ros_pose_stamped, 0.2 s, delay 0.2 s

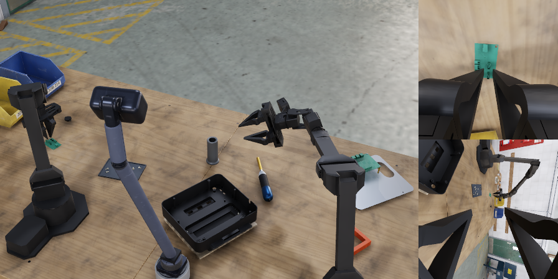R 407 -55 264, -24 91 -35, -9 33 94, 47. L 342 719 44, 1 0 -100, -97 25 -1, 13. Camera -810 -521 1282, 70 34 -63, 42 -91 -2
right_pose: {position: {x: 0.4075, y: -0.0548, z: 0.2638}, orientation: {x: 0.108, y: -0.813, z: -0.567, w: 0.074}}
right_gripper: {position: 0.0473}
left_pose: {position: {x: 0.3417, y: 0.7192, z: 0.0435}, orientation: {x: -0.614, y: 0.789, z: -0.002, w: 0.005}}
left_gripper: {position: 0.0126}

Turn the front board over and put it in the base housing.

right_pose: {position: {x: 0.4072, y: -0.0551, z: 0.2644}, orientation: {x: 0.108, y: -0.813, z: -0.567, w: 0.074}}
right_gripper: {position: 0.0477}
left_pose: {position: {x: 0.3422, y: 0.7196, z: 0.0401}, orientation: {x: -0.614, y: 0.789, z: -0.002, w: 0.006}}
left_gripper: {position: 0.0125}
